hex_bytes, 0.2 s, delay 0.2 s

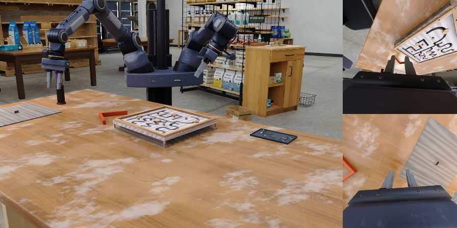R -532 290 1488, -12 98 -15, -99 -10 13, 34. L 114 231 1457, -54 84 4, -7 0 -100, 26. Base. Camera 431, 0 27 96, 100 0 0

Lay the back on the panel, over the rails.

79DA2E82C7FF8369BAB14800800800800800800C45800800800
